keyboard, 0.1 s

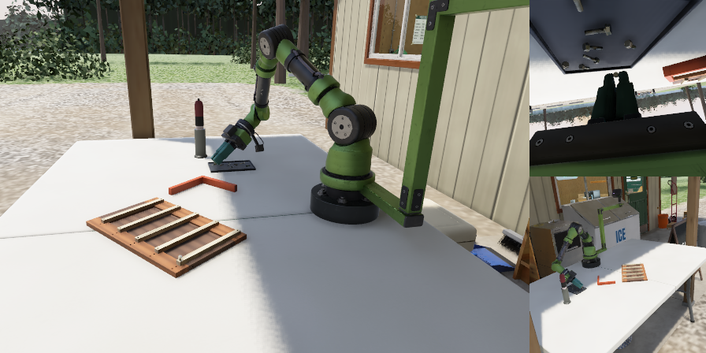R -149 346 1161, -63 64 -43, 55 -2 -83, 6. Camera 382, 1 33 94, 100 -2 0

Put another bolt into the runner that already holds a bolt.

> a1 r4 s14 e1 l2 x6
